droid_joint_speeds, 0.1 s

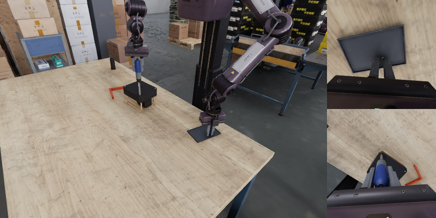R joints 95 9 -118 84 -63 8 121, 480 -16 1030, -1 0 -100, 71 -71 0, 30. L joints 22 59 -69 78 -42 -21 155, 328 383 777, -1 1 -100, -88 48 1, 10. Torso joints 921. Base. Camera 962 785 1394, -53 -64 -55, -78 63 1

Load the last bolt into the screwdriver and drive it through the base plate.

[0.00, 0.00, 0.00, 0.00, 0.00, 0.00, 0.00, 1.00, -0.01, 0.00, 0.00, -0.01, 0.02, 0.01, -0.01, 0.91, 0.000, 0.000, 0.000, 0.00]
